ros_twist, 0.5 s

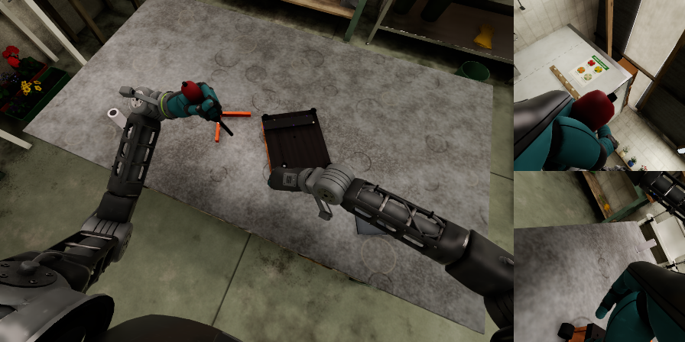R 443 37 83, 36 11 -93, -31 95 0, 15, tips 15 26 124, 15 68 125, 7 43 74, -10 40 66. L 415 207 368, -52 -84 17, -83 46 -31, 0, tips 35 -62 103, 20 -36 70, 5 -35 69, -9 -32 64. Base. Camera 211 22 738, 33 14 -93, 40 -92 0

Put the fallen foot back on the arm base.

right_twist: {linear: {x: -0.006, y: 0.007, z: -0.087}, angular: {x: -0.01, y: 0.00, z: 0.23}}
right_gripper: {position: 0.015}
right_thumb: {thumb_x: 0.000, thumb_y: 0.000, thumb_z: 0.000}
right_index: {index_x: 0.000, index_y: 0.000, index_z: 0.000}
right_middle: {middle_x: 0.000, middle_y: 0.000, middle_z: 0.000}
right_ring: {ring_x: 0.000, ring_y: 0.000, ring_z: 0.000}
left_twist: {linear: {x: 0.000, y: 0.000, z: 0.000}, angular: {x: 0.00, y: 0.00, z: 0.00}}
left_gripper: {position: 0.000}
left_thumb: {thumb_x: 0.000, thumb_y: 0.000, thumb_z: 0.000}
left_index: {index_x: 0.000, index_y: 0.000, index_z: 0.000}
left_middle: {middle_x: 0.002, middle_y: 0.000, middle_z: 0.000}
left_ring: {ring_x: 0.000, ring_y: 0.000, ring_z: 0.000}
cmd_vel: {linear: {x: 0.000, y: 0.000}, angular: {z: 0.000}}
